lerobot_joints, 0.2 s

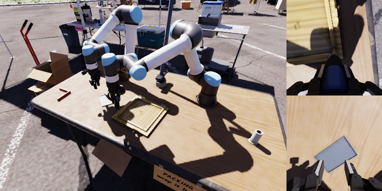R joints -11 -12 131 118 91 63, 433 -359 151, 0 0 -100, -96 -28 0, 41. L joints 36 31 76 106 90 -69, 540 -93 176, 0 1 -100, 97 -26 0, 33. Camera 1122 430 773, -70 -39 -60, -47 88 -3
{"right_j1.pos": -11.0, "right_j2.pos": -12.2, "right_j3.pos": 130.6, "right_j4.pos": 118.1, "right_j5.pos": 90.6, "right_j6.pos": 62.7, "right_grip.pos": 47, "left_j1.pos": 36.0, "left_j2.pos": 30.7, "left_j3.pos": 75.9, "left_j4.pos": 106.1, "left_j5.pos": 90.3, "left_j6.pos": -68.8, "left_grip.pos": 39}

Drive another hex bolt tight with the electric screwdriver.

{"right_j1.pos": -11.0, "right_j2.pos": -12.2, "right_j3.pos": 130.6, "right_j4.pos": 118.0, "right_j5.pos": 90.6, "right_j6.pos": 62.7, "right_grip.pos": 47, "left_j1.pos": 35.9, "left_j2.pos": 29.9, "left_j3.pos": 75.3, "left_j4.pos": 104.8, "left_j5.pos": 90.4, "left_j6.pos": -68.9, "left_grip.pos": 0}
